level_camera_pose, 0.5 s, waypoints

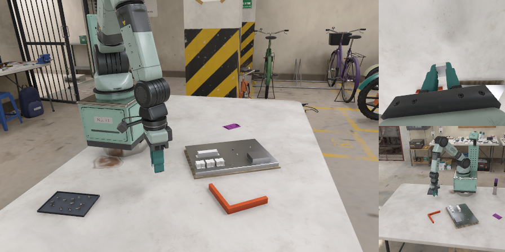R -105 400 685, -1 100 0, -36 0 93, 23. Camera 1271, -1 37 93, 100 2 0
R474600421499600500464500593023

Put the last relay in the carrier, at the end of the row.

R514605448500600500475500597019
